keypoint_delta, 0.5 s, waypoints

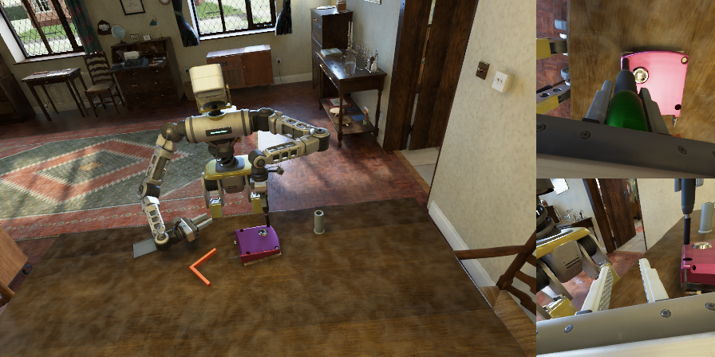R -366 870 993, 78 4 62, 62 0 -78, 37. L -104 797 991, 1 100 0, 1 0 -100, 34. Base. Camera 987, -6 57 82, 99 11 0

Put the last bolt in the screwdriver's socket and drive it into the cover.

R520473503505563483497568477 L509433499501500512500500491 B500500500
